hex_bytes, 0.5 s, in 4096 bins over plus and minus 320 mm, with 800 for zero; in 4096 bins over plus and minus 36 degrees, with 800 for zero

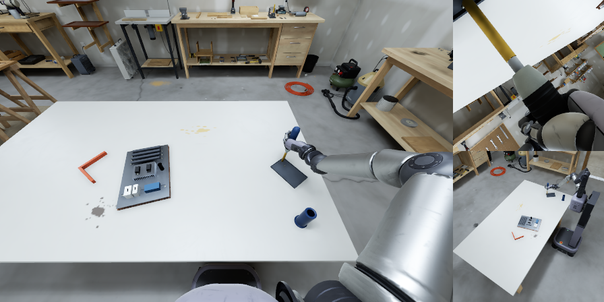R 301 497 513, 32 9 94, -94 20 30, 0, tips 14 55 98, 18 60 105, 4 32 102, -10 44 100. Base. Head 0 50. Camera 1403, 0 76 65, 100 0 0

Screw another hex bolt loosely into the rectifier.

80A7D27F7B35895846FFF8008008008008008007FC806802800800800800800800800800
